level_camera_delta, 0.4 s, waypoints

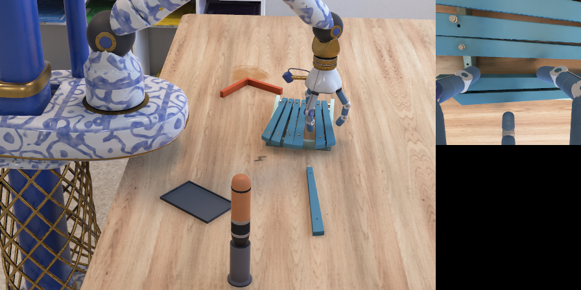R 264 847 1678, -1 100 0, 60 0 80, 79, tips 0 -48 147, 41 24 146, -41 24 147. Base. Camera 903, 0 48 88, 100 0 0

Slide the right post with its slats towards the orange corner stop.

R500524500500500500501t500500500i500500500m500501500
